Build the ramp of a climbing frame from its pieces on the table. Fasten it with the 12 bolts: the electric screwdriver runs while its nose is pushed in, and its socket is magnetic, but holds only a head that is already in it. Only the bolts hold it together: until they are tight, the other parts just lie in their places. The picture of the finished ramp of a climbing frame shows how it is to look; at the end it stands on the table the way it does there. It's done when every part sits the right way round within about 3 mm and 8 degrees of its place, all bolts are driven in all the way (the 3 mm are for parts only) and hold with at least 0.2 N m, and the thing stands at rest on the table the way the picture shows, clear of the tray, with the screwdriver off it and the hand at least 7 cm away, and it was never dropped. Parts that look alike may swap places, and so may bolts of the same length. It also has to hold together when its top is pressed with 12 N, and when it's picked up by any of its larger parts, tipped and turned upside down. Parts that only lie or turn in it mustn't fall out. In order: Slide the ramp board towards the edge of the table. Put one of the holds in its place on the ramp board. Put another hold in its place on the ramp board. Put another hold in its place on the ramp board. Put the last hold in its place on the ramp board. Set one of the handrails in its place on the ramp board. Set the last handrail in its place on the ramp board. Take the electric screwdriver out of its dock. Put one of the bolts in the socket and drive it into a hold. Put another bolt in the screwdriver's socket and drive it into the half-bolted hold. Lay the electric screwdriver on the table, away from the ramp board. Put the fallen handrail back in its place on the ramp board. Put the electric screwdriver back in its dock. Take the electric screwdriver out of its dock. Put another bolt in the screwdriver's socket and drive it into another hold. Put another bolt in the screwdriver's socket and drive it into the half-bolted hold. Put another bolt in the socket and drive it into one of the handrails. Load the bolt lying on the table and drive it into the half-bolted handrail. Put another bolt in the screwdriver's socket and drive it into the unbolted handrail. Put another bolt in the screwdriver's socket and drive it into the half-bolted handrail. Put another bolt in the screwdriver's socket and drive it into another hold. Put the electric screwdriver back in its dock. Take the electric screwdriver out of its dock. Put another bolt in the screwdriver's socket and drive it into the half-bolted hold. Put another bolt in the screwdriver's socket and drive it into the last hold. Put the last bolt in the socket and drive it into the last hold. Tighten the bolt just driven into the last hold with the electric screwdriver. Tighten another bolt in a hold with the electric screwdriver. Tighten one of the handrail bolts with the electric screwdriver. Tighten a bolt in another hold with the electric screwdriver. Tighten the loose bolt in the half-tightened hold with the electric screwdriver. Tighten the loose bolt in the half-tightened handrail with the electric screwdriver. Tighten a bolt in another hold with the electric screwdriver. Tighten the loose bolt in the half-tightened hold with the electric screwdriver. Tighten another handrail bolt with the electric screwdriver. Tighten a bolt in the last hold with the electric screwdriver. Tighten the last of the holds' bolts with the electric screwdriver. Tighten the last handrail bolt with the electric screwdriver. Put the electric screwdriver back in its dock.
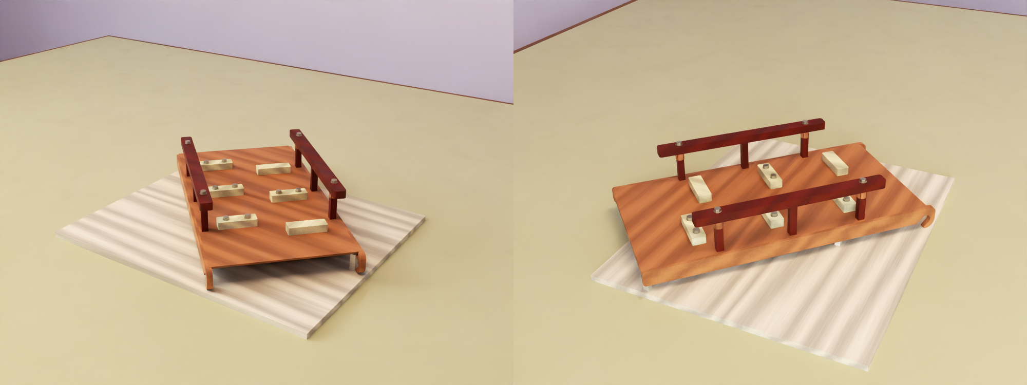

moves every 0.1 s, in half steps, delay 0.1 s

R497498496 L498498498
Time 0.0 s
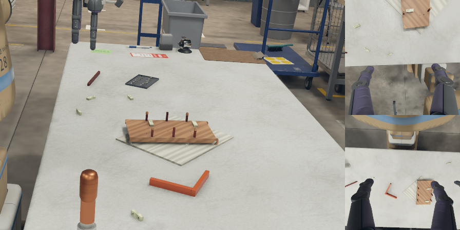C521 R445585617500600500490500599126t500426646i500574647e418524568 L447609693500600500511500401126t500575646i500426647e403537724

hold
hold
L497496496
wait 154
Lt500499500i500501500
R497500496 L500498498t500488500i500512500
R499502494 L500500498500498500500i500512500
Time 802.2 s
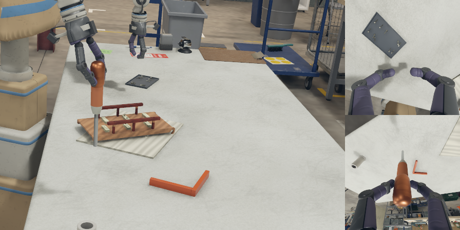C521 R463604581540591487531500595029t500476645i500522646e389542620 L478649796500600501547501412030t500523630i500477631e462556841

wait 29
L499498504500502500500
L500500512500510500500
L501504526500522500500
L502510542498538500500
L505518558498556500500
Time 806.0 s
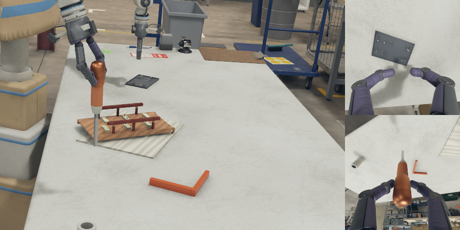C521 R464604581540591487531500595029t500476645i500522646e389542620 L480655811500600501497501400030t500523630i500477631e457558852

L503510538500536500500
L502504520500520500500
hold
L496498503500502500500
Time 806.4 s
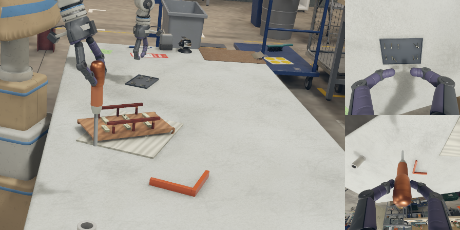C521 R463604581540591487531500595029t500476645i500522646e389542620 L481657819500600500470500405030t500523630i500477631e454559857

hold
hold
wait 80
L500498502t500494500i500510500
L502502502500502500500
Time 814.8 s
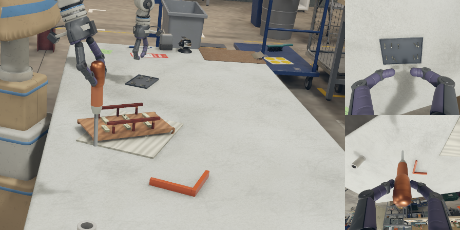C521 R464604581540591487531500595029t500476645i500522646e389542620 L481657820500600500468500405029t500523630i500477631e454559857

L509512502500508500500i500505500
L521528504500516500500t500497500i500504500
L531544504500522498500
L538562505500524498500t500498500
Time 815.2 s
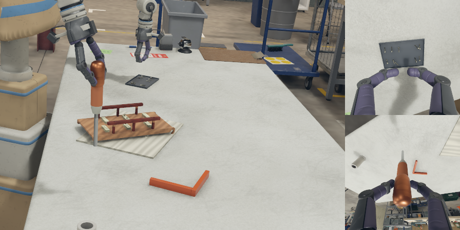C521 R463604581540591487531500595029t500476645i500522646e389542620 L484662820500600501461500408015t500517630i500486631e455560855

L531562504500520498500t500497500
L519550505500514498500t500499499i500504498
L509528502t500497498i500506496
L500512502t500497498i500507496
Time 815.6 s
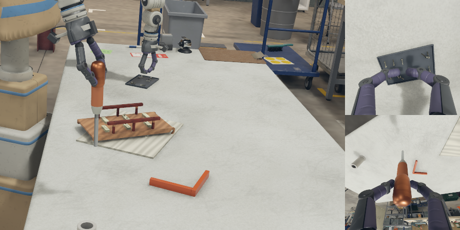C521 R464604581540591487531500595029t500476645i500522646e389542620 L490673821500600501450501413009t500515629i500489630e459567849

Lt500499501i500497501
Li500495503
L498498502i500495503
hold
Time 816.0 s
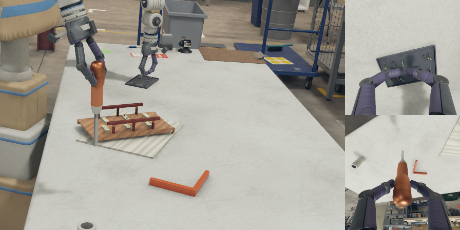C521 R463604581540591487531500595029t500476645i500522646e389542620 L490674820501600501450501414008t500513630i500489630e459568848

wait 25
L498500500
L498502500
L496508501
L498514502
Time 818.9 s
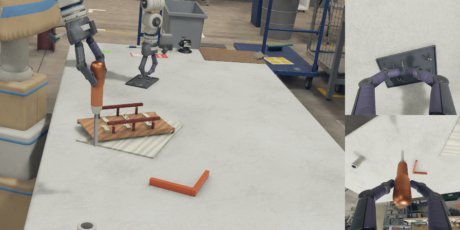C521 R464604581540591487531500595029t500476645i500522646e389542620 L490675820501600501450501413009t500513630i500488631e459568848

L498518502
L498518502498498500500
L498518502
L498520502500498500500
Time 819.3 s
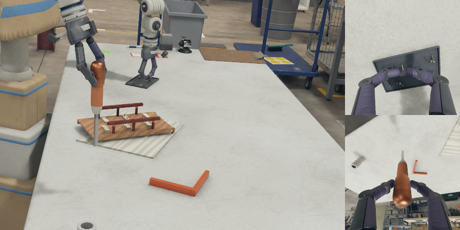C521 R464604581540591487531500595029t500476645i500522646e389542620 L490678820500600500450500413009t500513630i500488631e459571847

L496518501
L498510500
L498504500
hold
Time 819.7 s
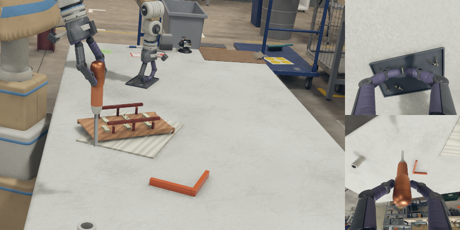C521 R463604581540591487531500595029t500476645i500522646e389542620 L490682820500600500451500413008t500513630i500488630e459573846

hold
hold
Lt500501501
hold
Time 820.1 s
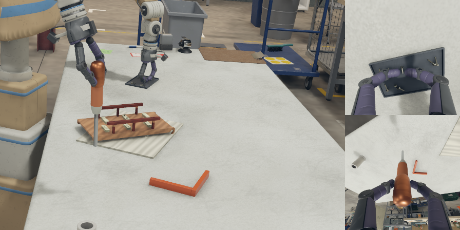C521 R463604581540591487531500595029t500476645i500522646e389542620 L490682820500600500451500413008t500513629i500488630e459573846

Lt500501502i500499502
hold
hold
hold
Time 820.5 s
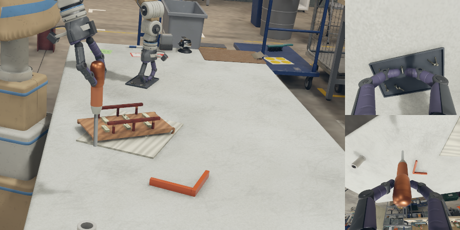C521 R463604581540591487531500595029t500476645i500522646e389542620 L490682820500600500451500413008t500513630i500488630e459573846

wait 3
Lt500502502
Li500498502
hold
L498504502
Lt500500501i500501500
Lt500498499i500504498
L498506502t500496498i500507497
hold
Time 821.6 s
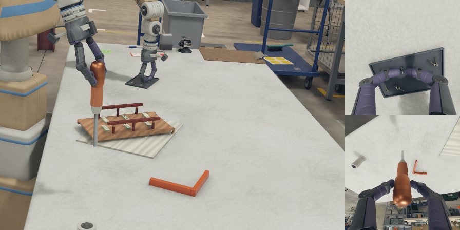C521 R463604581540591487531500595029t500476645i500522646e389542620 L490682820500600500451500413006t500512629i500489630e459573846

Lt500497499i500506498
Lt500496499i500506498
Lt500494497i500508496
L495504505i500509495
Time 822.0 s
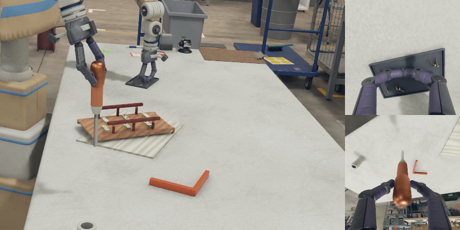C521 R463604581540591487531500595029t500476645i500522646e389542620 L490682820501600501451501413000t500509628i500494628e460573845

Lt500493497i500510495
L495506505
hold
hold
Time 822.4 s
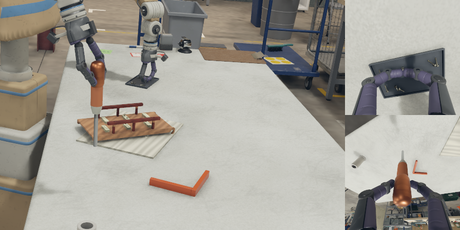C521 R463604581540591487531500595029t500476645i500522646e389542620 L490682820501600501451501413000t500508628i500494628e460573846

hold
L497502505
L497498505
L495494505i500511494e503492495
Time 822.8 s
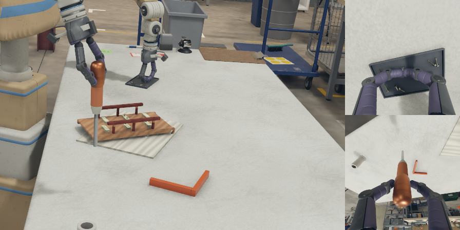C521 R463604581540591487531500595029t500476645i500522646e389542620 L490682820501600501451501413000t500508628i500494628e460573846

L494490503
L496488501
L498484500500498500500
R495494507 L498476500500494500500
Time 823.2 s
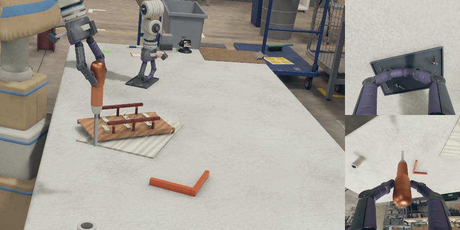C521 R464604581540591487531500595029t500476645i500522646e389542620 L490681820500600500451501413000t500507629i500494629e460572846

R496494513 L497468496500482500500
R497494527504498499500 L497466486500460500500i500511492
R498496545506496499500 L496470478500438500500
R500498565509494496500 L495478472500420500500
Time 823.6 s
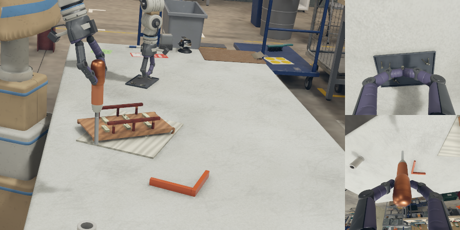C521 R463604583540591488530499595029t500476645i500522646e388542619 L490676819500600500464501407000t500507629i500494629e459569847

R500500577511492496500 L492488471500410500500
R503500589514490497500 L492492469500404500500
R503500591514490497500 L492494469498406500500
R502500595513490495500 L494494467498404500500
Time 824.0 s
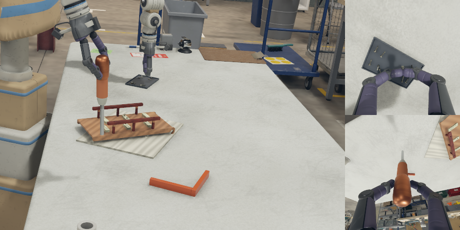C521 R465605600543590498525491596029t500476645i500522646e383544616 L489672812501600500532500405000t500507629i500494629e460570846

R499502594513492495500 L494494467500406500500
R499502592513492495500 L494494467500404500500
R501502593515490495500 L492494469500402500500
R499502592515490495500e500506498 L492494471500406500500e507510474
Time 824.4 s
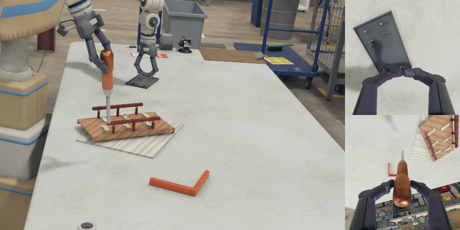C521 R466606619546589508519482597029t500476645i500522646e380546614 L488672805501600500585500447000t500507629i500494629e460574843

R499504592513492493500 L492496469500406500500
R499504592513492493500 L494494467500402500500
R501508589513490493500 L492496467500402500500
R503508591515490493500 L492494467500404500500
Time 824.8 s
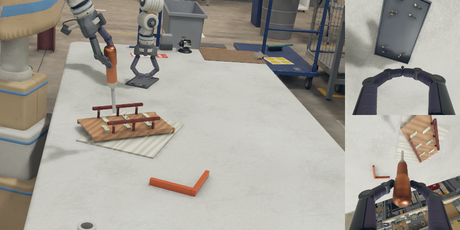C521 R466607638548586518512473595029t500476645i500522646e379548614 L487671798500600500599500512000t500507629i500494629e461577839

R501508591515492493500 L492494469500404500500e509504472
R499508592513492493500e517510505 L492494469500404500500
R499508594513492493500 L494494467500404500500e510496468
R501506591513492493500 L492494467498404500500
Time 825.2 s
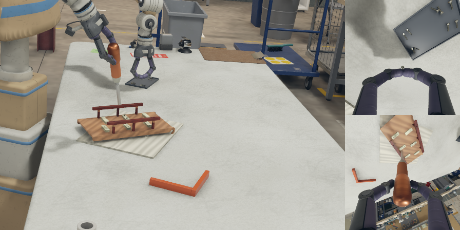C521 R467610654551582527506465593029t500476645i500522646e381551614 L486671792501600501576499565000t500507629i500494629e462578834

R502508587513492493500e526514509 L492496469500402502500e508496466
R503504589513492491500 L494494469499402504500
R503508593515492491500 L496496466500400510500e506492458
R502510595515492491500 L494498469496398521500t500495497e507492460
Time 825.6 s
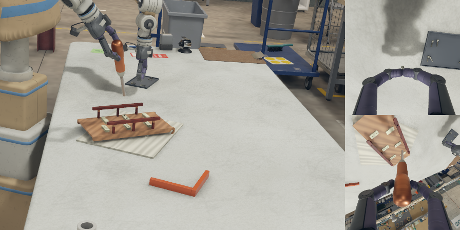C521 R468612675553576538499456590029t500476645i500522646e386554616 L484670784498600500509500600000t500507629i500494629e464578828

R501508593513492491500 L498496468493396528500
R501510591513492491500 L495496472486394533500
R502510595512494490500 L493496473480390536500
R503510593512494490500e544526528 L494496477474394535500e485536550
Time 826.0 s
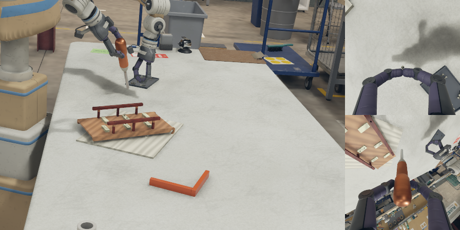C521 R469615694555569548491448585029t500476645i500522646e394558619 L483670777482597486438500579000t500507629i500494629e464579823

R503510593512494490500 L491498475469400532500
R503512591513494491500 L489498476465412529500
R501512589513494491500 L489496476462430527500
R502518583511494492500 L491498473460452526500
